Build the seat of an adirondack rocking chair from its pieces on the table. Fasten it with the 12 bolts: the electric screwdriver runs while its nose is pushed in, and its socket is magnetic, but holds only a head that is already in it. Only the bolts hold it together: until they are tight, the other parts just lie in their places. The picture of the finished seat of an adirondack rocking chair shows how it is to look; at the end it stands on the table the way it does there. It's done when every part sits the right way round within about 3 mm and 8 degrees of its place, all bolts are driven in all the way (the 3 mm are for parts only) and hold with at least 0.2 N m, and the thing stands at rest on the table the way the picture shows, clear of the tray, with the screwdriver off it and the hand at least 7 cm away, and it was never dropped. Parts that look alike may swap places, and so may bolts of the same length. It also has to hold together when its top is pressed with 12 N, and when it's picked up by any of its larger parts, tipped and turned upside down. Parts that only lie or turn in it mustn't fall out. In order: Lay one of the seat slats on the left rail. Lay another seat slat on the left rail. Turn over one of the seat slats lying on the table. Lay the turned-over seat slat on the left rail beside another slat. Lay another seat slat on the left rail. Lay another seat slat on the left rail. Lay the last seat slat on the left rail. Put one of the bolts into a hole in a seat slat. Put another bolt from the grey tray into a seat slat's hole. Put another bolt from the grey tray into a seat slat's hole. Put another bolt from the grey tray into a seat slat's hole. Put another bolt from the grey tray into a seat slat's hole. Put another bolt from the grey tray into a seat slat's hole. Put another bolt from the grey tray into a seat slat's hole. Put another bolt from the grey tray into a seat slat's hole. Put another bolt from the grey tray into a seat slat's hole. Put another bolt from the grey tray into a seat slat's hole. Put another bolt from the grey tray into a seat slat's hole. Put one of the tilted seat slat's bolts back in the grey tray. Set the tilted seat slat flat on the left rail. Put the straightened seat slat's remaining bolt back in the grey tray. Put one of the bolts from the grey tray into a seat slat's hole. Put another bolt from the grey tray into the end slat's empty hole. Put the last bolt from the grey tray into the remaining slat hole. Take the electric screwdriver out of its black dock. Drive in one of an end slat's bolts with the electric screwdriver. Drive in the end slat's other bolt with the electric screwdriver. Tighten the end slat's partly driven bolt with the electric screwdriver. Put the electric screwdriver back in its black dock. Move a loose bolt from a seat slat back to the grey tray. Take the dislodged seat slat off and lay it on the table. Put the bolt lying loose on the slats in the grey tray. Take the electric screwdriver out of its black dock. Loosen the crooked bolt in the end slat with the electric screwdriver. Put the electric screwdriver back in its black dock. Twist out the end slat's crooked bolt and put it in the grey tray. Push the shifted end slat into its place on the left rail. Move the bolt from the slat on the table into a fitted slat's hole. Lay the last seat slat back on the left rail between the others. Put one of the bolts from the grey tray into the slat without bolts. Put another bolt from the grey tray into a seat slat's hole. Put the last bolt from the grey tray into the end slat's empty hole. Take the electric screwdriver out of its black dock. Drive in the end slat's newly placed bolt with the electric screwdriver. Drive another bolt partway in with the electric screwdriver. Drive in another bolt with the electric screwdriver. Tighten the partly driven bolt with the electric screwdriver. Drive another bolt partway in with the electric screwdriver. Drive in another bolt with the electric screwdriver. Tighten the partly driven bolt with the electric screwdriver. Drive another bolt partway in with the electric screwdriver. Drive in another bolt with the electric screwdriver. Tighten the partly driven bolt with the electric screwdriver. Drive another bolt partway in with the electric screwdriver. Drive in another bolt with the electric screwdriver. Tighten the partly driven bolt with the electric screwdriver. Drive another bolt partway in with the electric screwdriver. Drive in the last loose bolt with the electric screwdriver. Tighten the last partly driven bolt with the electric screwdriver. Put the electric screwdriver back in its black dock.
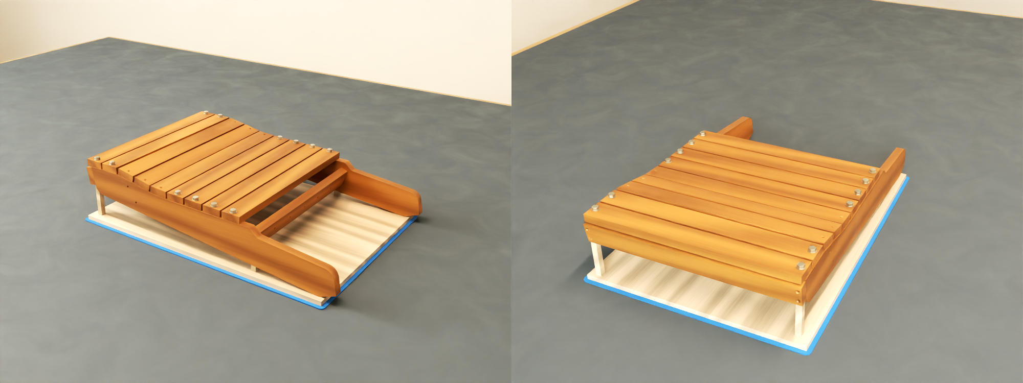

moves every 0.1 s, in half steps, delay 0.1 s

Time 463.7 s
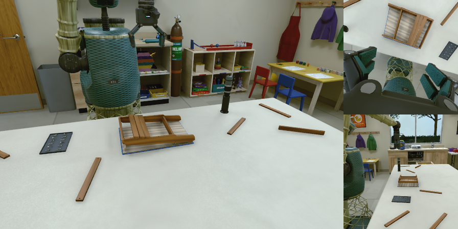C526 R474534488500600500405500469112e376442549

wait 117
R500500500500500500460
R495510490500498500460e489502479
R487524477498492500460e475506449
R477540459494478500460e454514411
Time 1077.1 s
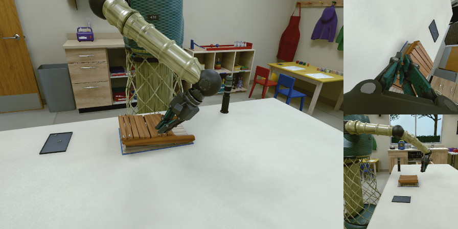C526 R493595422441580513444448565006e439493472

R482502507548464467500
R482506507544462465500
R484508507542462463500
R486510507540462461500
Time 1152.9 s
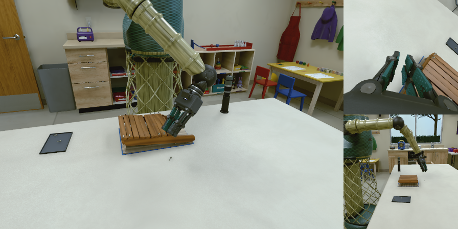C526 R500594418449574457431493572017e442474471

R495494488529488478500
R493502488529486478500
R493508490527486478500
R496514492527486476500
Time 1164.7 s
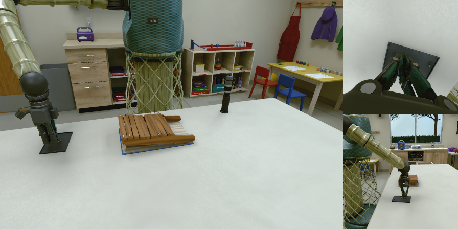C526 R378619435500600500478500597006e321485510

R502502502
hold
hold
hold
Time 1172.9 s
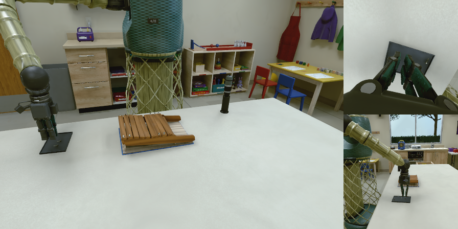C526 R378612435498600499478500597013e320482511

R503476522494498532500
R502492528494498532496
R502506528494498532500e532494468
R501520524496498532500
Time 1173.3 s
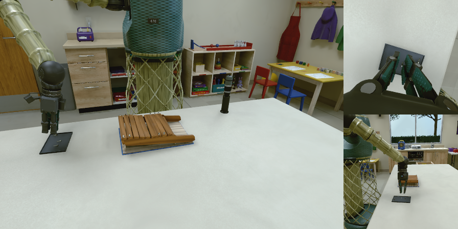C526 R378607439476597495477500597016e325475507

R501530516496500530500
R500534508497500520500
R500528504
R500516502
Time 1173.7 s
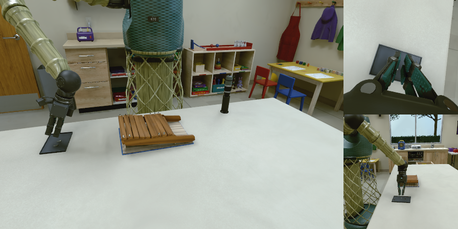C526 R378613442458590492477498597012e333477499

hold
R502500502
hold
hold
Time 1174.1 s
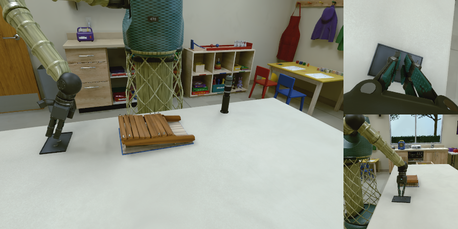C526 R378615443457590492477498597012e334478498

hold
hold
hold
hold
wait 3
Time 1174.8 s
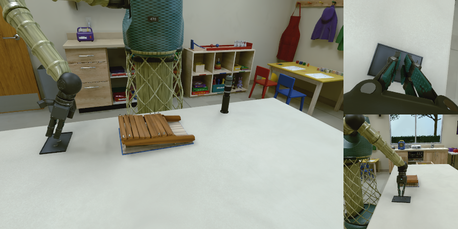C526 R378615443457590492477498597012e334478498

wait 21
R502502500498500508500
R506504502495500520500
R508506502492498529500
R510506501492498533500
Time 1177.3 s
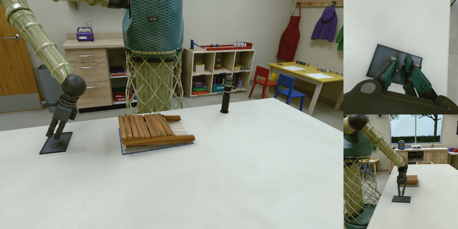C526 R378616443451587491477497597012e338479495

R510506503492500533500
R510506503492500533500
R510506501492500531500
R508506500494498528500
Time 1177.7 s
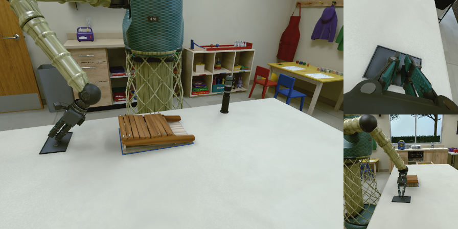C526 R380617443433573486477498597012e351482486

R508506502495498520500
R504508502
R500506500e502512500
R500504500
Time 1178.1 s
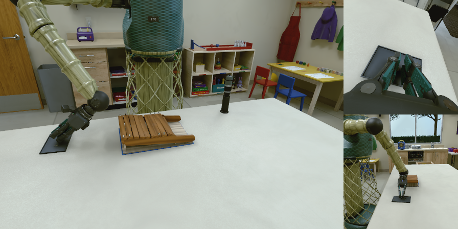C526 R381619443423562483476498597012e361486481

R500504502
hold
R502502500500500500488
hold
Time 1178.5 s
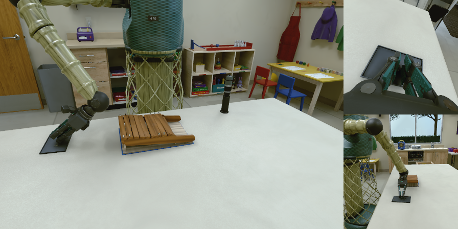C526 R381620443423561482476498597012e360487482

hold
hold
R500502502
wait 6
R500488502
R500470502
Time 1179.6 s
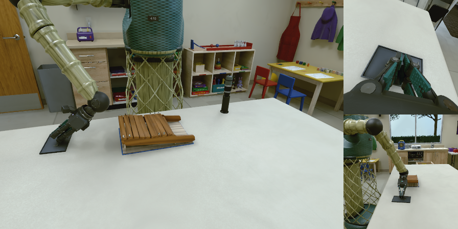C526 R381620443423561482476498597006e360487481

R514450497506500500500
R532436494512496499500
R558442490528490494500
R581458487544484491500e527472488
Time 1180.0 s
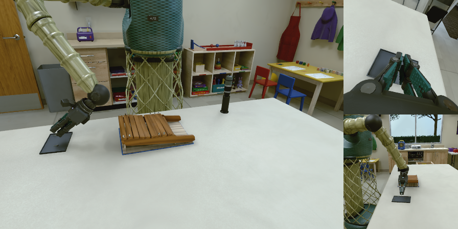C526 R384610443424563484474494596006e360480482

R595474484551478489500
R597486484553476485500
R599488482553474481500
R599490484551472479500
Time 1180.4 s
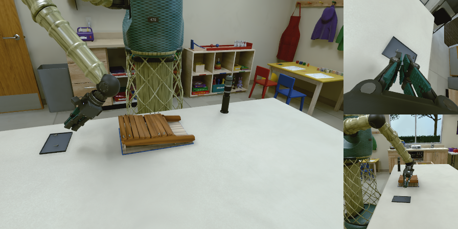C526 R403604440431572497459465584006e367475478

R601490484549470477500e539514486
R601490484549470475500
R601490484546468473500
R599490484542468471500
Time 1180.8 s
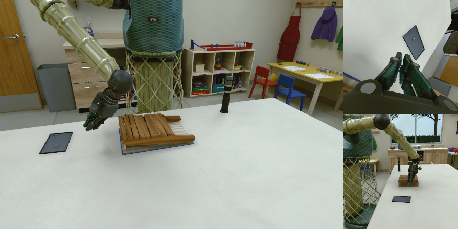C526 R424601436443581512436447555006e377478475

R599490484542466469500
R601490484540466467500
R601490482538466466500
R599492484536466464500
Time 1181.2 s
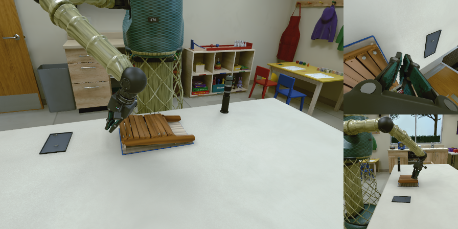C526 R446599432457586526415452520006e387483472

R599490484534464462500
R597492484530466460500
R599494484528466460500
R599500482526468460500
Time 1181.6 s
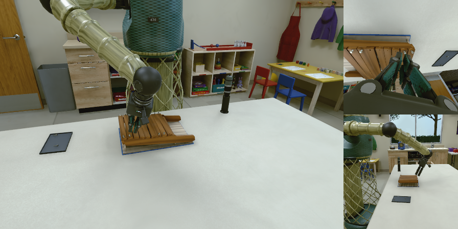C526 R468597429473588539404477486006e397492470

R583518487518476469500
R560540490509486479500
R532548496503492490500
R510542499
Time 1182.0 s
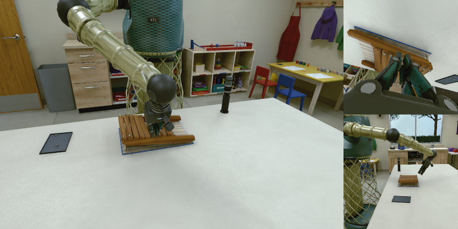C526 R484599426484586548405501468006e411503471

R500528500
hold
hold
R500500500
